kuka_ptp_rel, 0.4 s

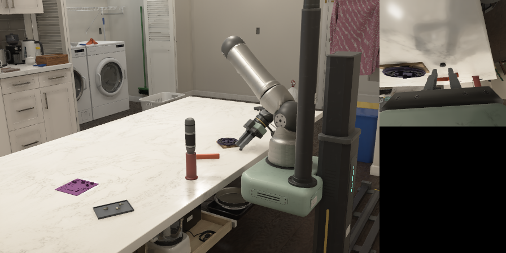R joints 16 51 -48 127 77 86 4, 345 -194 27, 43 61 -66, -81 58 1, 27. Torso joints 444. Base. Camera -478 1299 604, 57 -77 -28, -81 -58 -3

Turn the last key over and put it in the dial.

PTP_REL {A1 -14.22, A2 -5.14, A3 -8.32, A4 7.46, A5 6.04, A6 -16.29, A7 11.65}
GRIP(21.4)
